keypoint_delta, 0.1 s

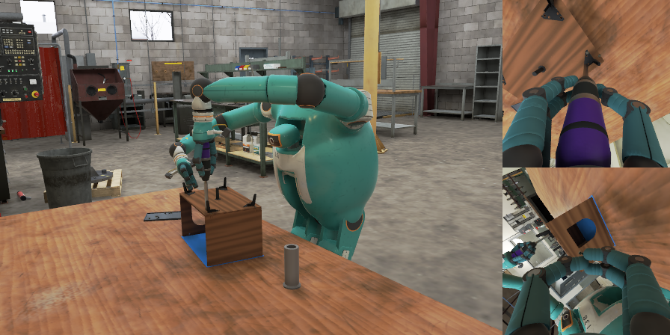R -244 414 1699, 32 45 -83, 26 80 54, 0, tips 0 -5 128, 12 5 129, -12 4 129. L -147 276 1316, -3 100 1, -31 0 -95, 21, tips 0 20 144, 12 -19 146, -12 -17 146. Base. Camera 1319, -1 20 98, 100 3 0

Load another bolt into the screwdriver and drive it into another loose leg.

R510506497510464491499470483t500501499i500500499m500499500 L500506500505500514496500486t500470485i500525489m500522490 B500500500
